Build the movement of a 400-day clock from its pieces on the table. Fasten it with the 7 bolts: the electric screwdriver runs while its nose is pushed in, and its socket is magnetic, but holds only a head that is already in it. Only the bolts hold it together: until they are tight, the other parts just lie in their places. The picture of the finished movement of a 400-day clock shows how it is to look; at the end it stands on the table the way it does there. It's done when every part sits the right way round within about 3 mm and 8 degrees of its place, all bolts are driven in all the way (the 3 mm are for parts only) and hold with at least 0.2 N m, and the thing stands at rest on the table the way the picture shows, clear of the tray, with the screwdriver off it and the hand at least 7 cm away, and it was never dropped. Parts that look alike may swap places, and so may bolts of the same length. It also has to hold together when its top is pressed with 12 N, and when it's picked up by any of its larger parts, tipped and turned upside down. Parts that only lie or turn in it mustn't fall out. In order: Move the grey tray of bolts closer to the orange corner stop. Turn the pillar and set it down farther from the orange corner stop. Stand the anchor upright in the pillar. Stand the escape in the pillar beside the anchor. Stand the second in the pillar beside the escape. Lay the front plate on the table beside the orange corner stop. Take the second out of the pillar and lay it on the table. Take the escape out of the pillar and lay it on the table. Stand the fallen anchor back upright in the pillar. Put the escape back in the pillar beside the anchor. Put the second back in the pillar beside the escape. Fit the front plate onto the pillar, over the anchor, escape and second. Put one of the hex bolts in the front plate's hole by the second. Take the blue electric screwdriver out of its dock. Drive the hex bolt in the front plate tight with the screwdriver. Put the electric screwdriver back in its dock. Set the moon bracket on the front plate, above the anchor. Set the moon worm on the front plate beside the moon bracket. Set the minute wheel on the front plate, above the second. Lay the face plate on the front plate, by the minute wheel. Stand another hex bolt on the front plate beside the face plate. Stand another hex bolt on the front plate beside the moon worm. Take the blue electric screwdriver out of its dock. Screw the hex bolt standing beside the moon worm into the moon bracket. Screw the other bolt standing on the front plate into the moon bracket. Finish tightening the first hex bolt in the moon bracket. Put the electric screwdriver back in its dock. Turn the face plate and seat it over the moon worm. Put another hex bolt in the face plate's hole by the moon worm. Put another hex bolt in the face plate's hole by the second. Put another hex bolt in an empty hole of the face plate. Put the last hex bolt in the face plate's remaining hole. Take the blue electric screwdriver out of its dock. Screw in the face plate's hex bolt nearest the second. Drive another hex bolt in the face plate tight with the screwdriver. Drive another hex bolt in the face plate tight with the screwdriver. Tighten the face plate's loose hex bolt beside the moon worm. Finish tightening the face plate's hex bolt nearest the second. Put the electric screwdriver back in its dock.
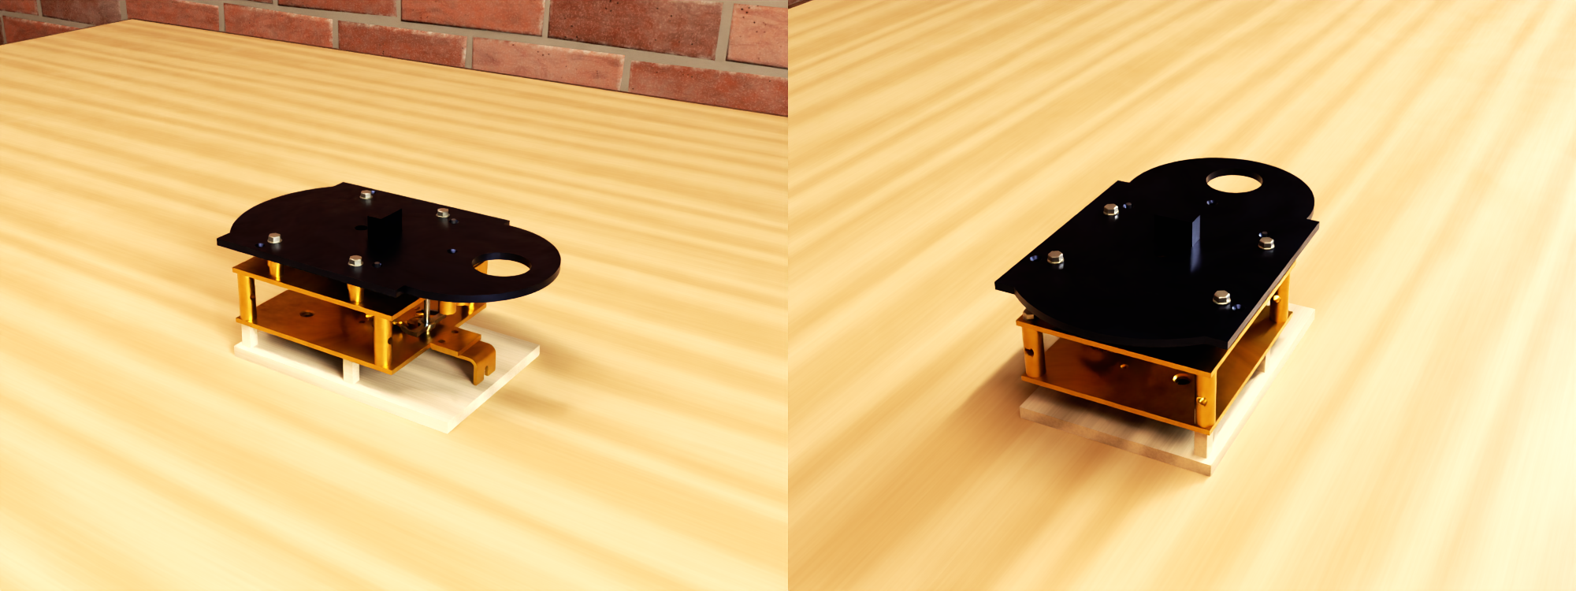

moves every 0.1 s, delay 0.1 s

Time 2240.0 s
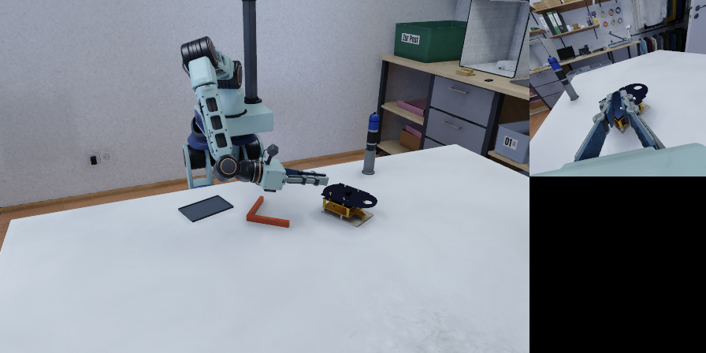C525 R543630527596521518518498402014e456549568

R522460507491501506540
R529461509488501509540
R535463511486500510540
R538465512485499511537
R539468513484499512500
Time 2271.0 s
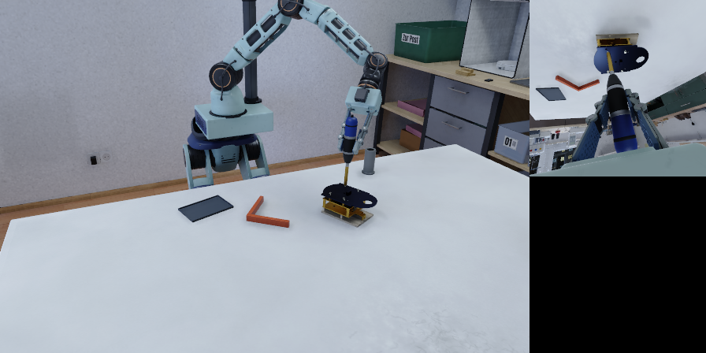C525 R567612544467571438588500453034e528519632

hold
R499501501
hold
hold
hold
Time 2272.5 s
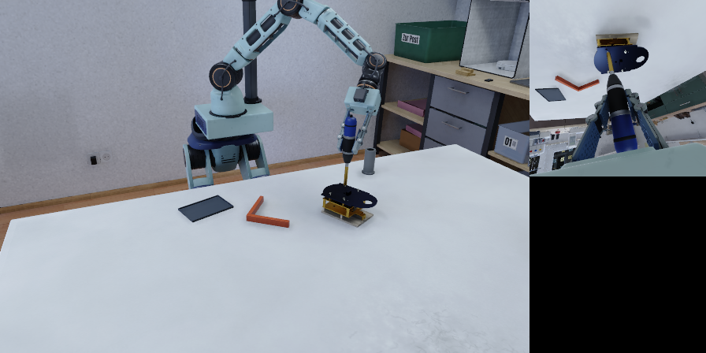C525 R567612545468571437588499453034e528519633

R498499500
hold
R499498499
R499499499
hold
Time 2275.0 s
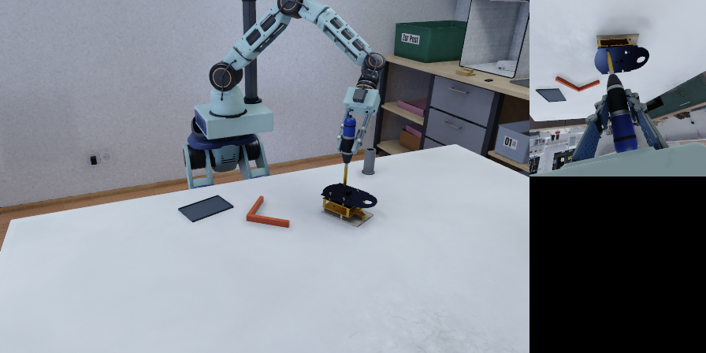C525 R567612545468571438588498453034e529519634

hold
hold
hold
R500500501
R500499501
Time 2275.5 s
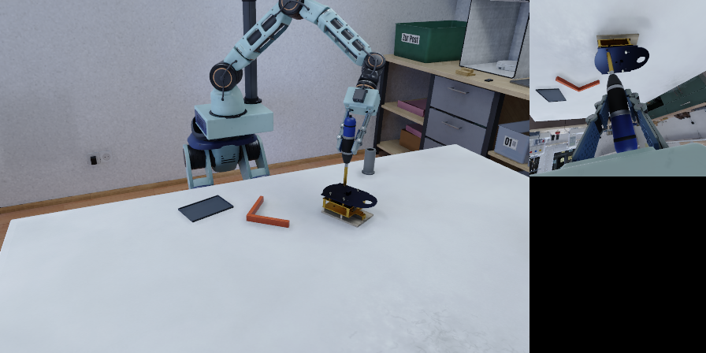C525 R567612545468571437588498453034e529519635

hold
R499500500
hold
R498500500
R499500499
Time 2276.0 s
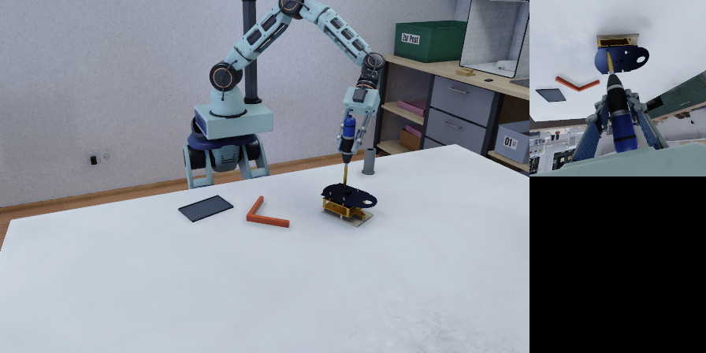C525 R567612545468571437588498453034e529519636

hold
R500500499
hold
hold
R501500499
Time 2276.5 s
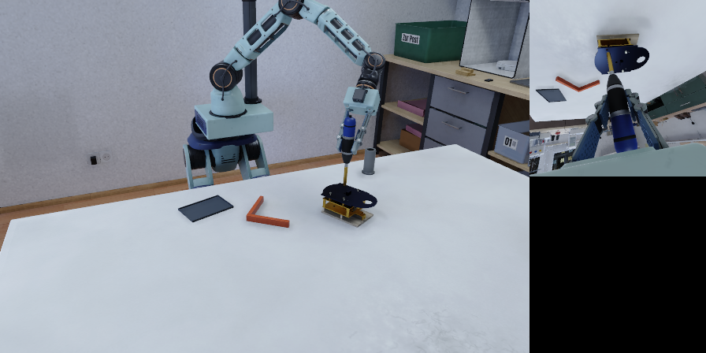C525 R567612545468571438588498453034e529519635

R501500500
hold
R501499501
R500500501
hold
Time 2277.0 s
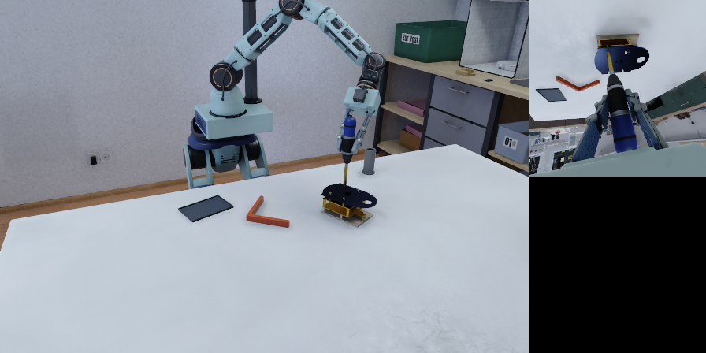C525 R567612545468571437588499453034e529520635

R499500500
R499499500500500500500
hold
hold
hold
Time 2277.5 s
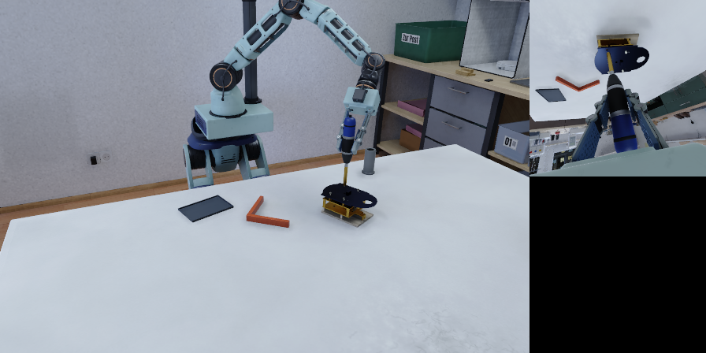C525 R567612545468571437588498453034e529519636

Re505503506
hold
R500500500
R500502500
R500504500
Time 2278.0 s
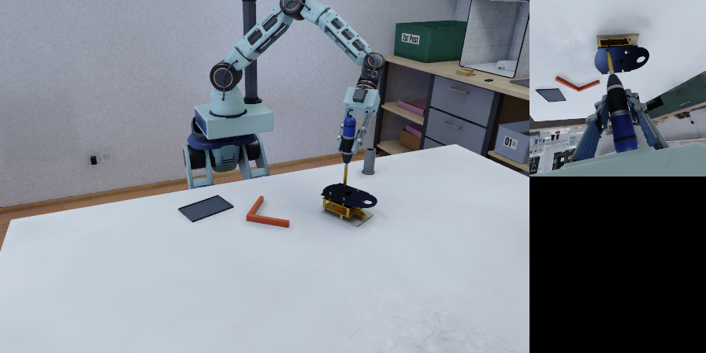C525 R567612545468571437588498453034e530520637

hold
hold
R500504500
hold
hold
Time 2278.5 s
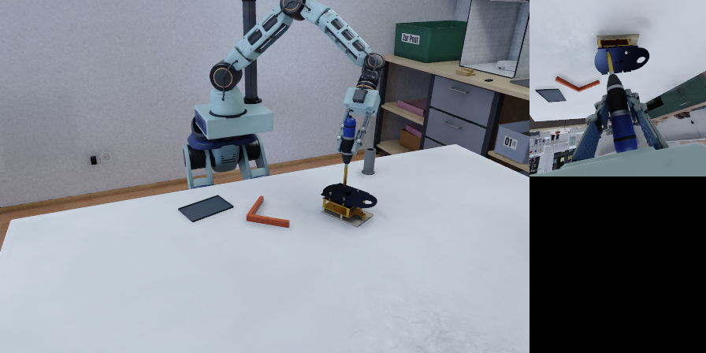C525 R567613545468571437588498453034e531520637

R500504500
hold
hold
R500504499
hold
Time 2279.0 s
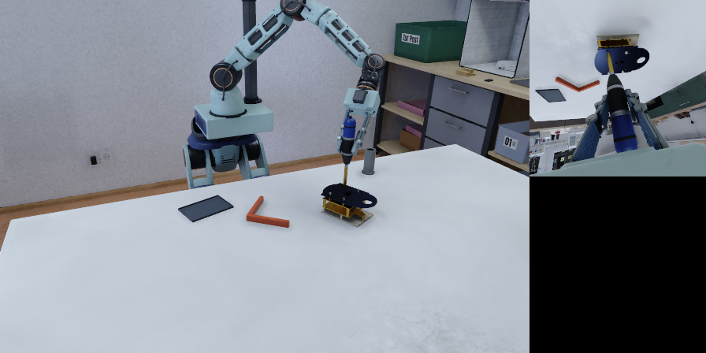C525 R567613545468571437588498453034e531520637

R499504500
hold
hold
hold
Re504504503
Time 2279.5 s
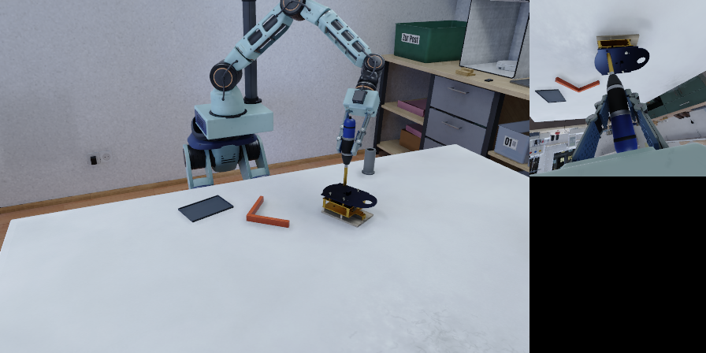C525 R567613545468571437588498453034e531520637

hold
R500503500
R500501500
R500498500
R500497500
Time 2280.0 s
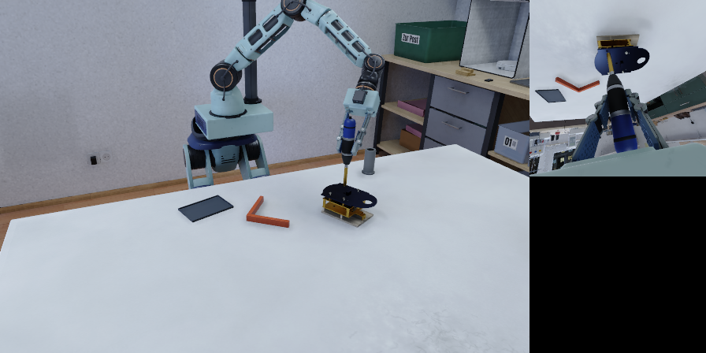C525 R567613545468571437588498453034e531521638

R500495500
R500491500
R500487500
R500490500
R500494500
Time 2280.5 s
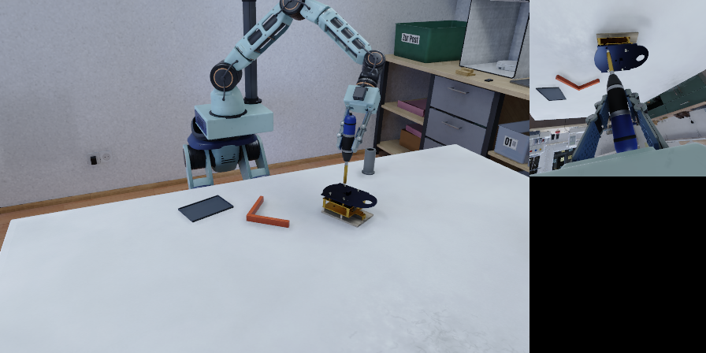C525 R567611545468571437588498453034e530519638

R500497500
hold
hold
hold
hold
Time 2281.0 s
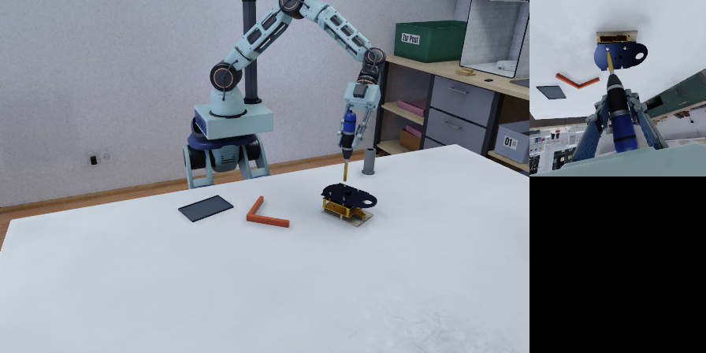C525 R567609545468571437588499453034e529519638

hold
hold
hold
hold
hold
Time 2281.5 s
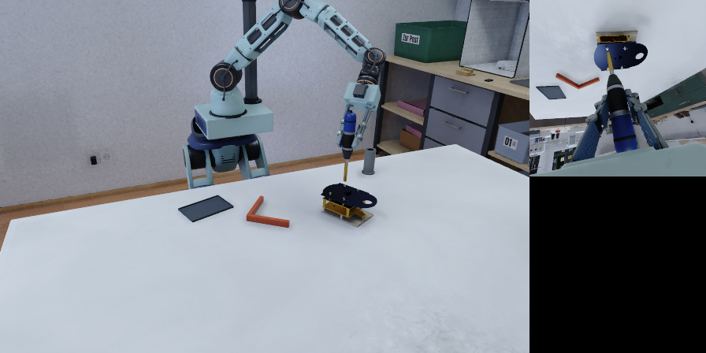C525 R567609545468571437588498453034e529519638

hold
hold
hold
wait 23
R500498497
R499498492
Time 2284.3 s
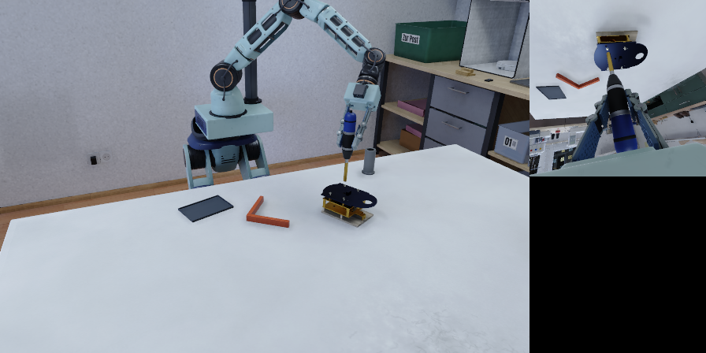C525 R567609545468571437588498453034e529519638

R496498485
R495498478
R494498471
R493497467
R493498469
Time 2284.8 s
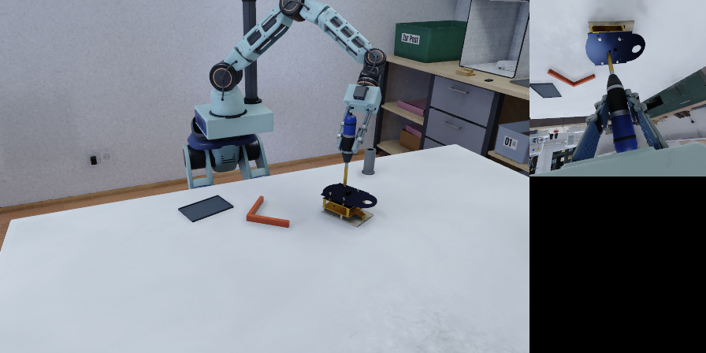C525 R565608535468571437588499453034e530521633

R495499475
R498500483
R499499491
R500498496
R500499499
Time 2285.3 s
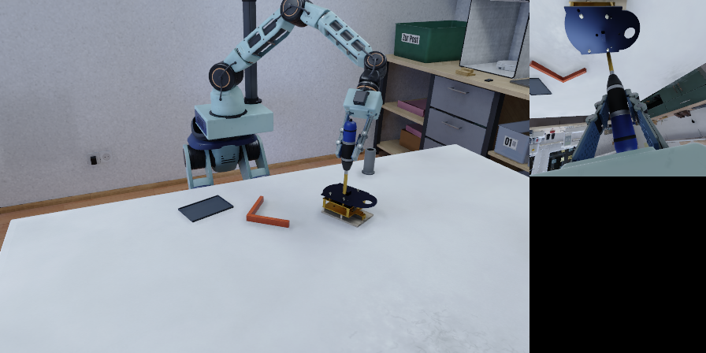C525 R563608523468571437588499453034e531524626

hold
hold
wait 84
R500500501
R500502501
R500505501
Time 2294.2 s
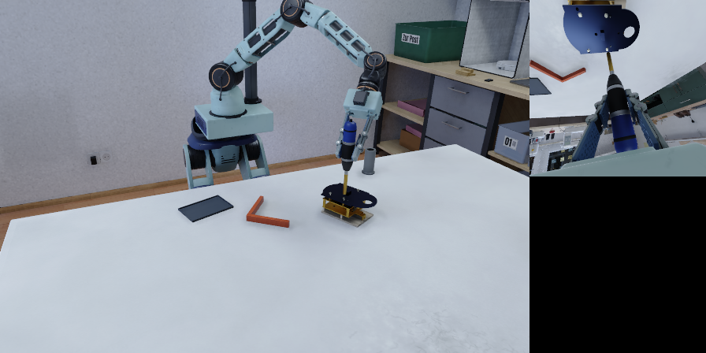C525 R563608523468571437588498453034e531524626

R499506501
R499504501
R499502501
hold
hold
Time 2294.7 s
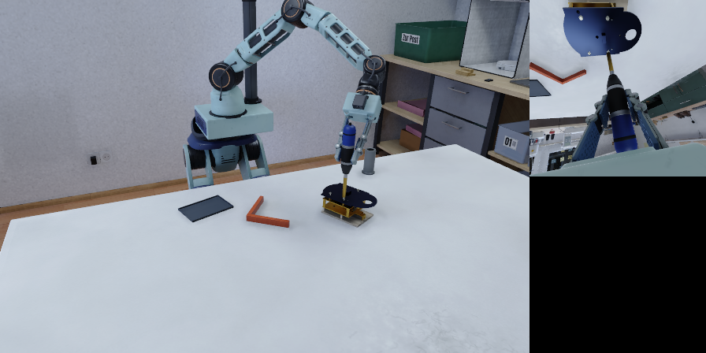C525 R562611523468571437588498453034e531525626

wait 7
R501499499501500500500
hold
hold
hold
hold
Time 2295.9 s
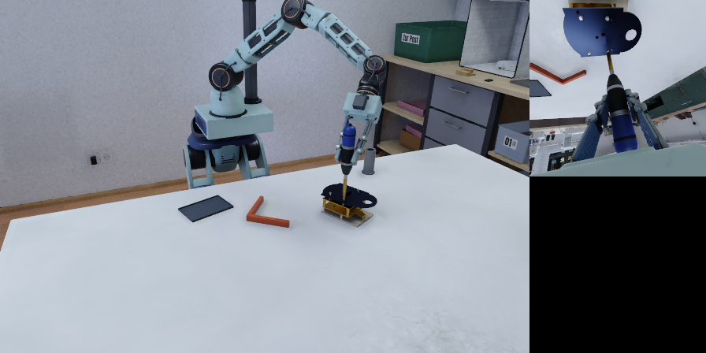C525 R562611523468572438588499453034e531525625

hold
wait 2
R498499500500500499500
R497499500501500498500
R497499500501500498500
hold
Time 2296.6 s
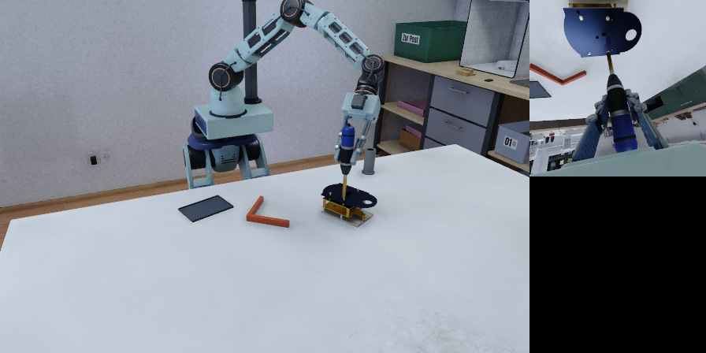C525 R562611523469573438588498453034e531524625

hold
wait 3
R501498501499500500500
R503498501499500502500
R504499501499500503500
R502500501499500502500
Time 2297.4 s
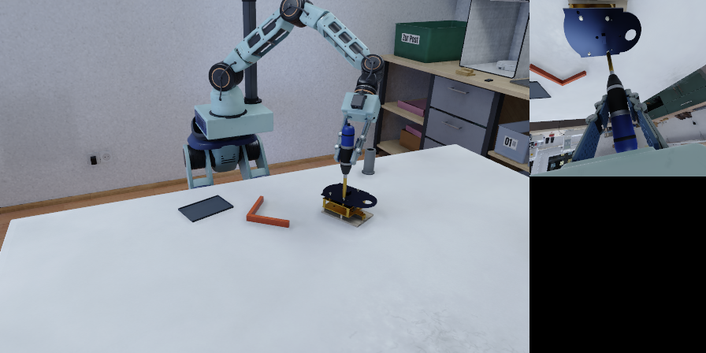C525 R562611523469572438588498453034e531525625

hold
hold
hold
hold
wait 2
R500501500
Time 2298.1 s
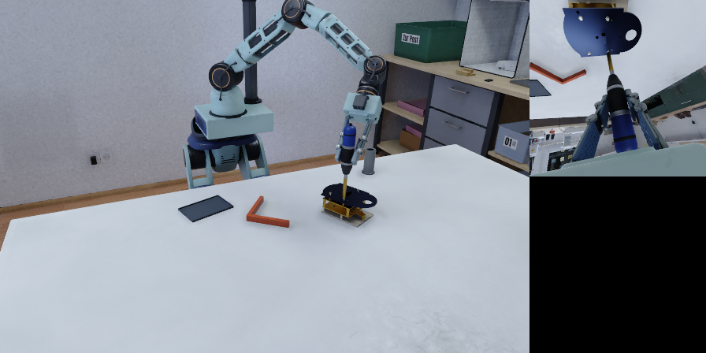C525 R563611523468571437588499453034e532525625

R500502500
hold
R500500500
hold
R500499500
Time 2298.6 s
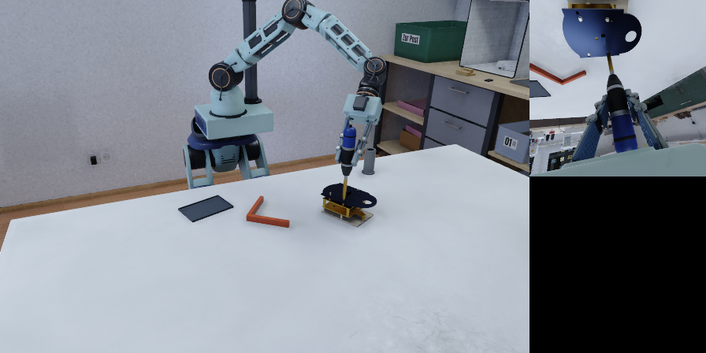C525 R563612523468571437588499453034e532526625

hold
hold
hold
R500500500
R500501500
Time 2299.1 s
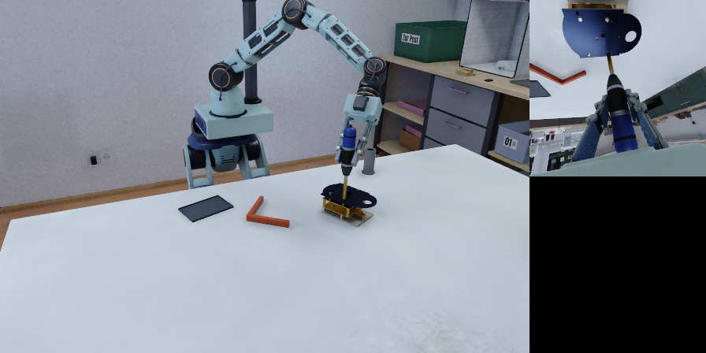C525 R563612523468571438588499453034e532526625

R500501500
R500502500
R500501500
hold
hold
